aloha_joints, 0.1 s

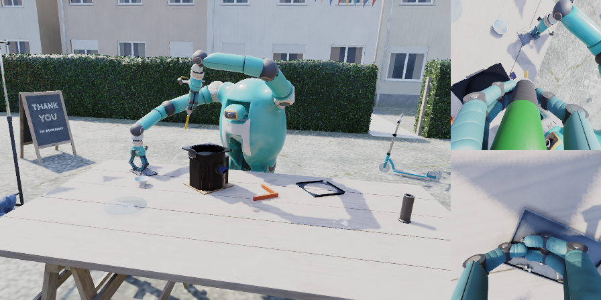R joints 57 53 -59 63 76 -75 -90, 525 -375 1, 0 -1 -100, -34 94 -1, 0, tips 0 -7 127, 12 6 129, -12 6 129. L joints 115 43 -80 79 -50 79 -67, 448 -33 400, -13 -38 -92, -58 -72 38, 26, tips 0 21 144, 12 -23 146, -12 -22 146. Torso joints 488. Base. Camera 1515 1065 587, -75 -61 -26, -64 77 3
[2.002, 0.743, -1.402, 1.377, -0.872, 1.383, -1.166, 0.21, 0.000, 0.021, 0.144, 0.012, -0.023, 0.146, -0.012, -0.022, 0.146, 0.993, 0.923, -1.029, 1.099, 1.323, -1.308, -1.573, 0.00, 0.000, -0.007, 0.127, 0.012, 0.006, 0.129, -0.012, 0.006, 0.129, 0.488, 0.000, 0.000, 0.000]

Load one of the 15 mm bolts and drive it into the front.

[2.003, 0.743, -1.402, 1.375, -0.871, 1.386, -1.167, 0.09, 0.000, 0.003, 0.137, 0.012, -0.005, 0.140, -0.012, -0.006, 0.140, 0.992, 0.922, -1.029, 1.097, 1.325, -1.307, -1.575, 0.00, 0.000, -0.005, 0.127, 0.012, 0.004, 0.129, -0.012, 0.004, 0.129, 0.489, 0.000, 0.000, 0.000]
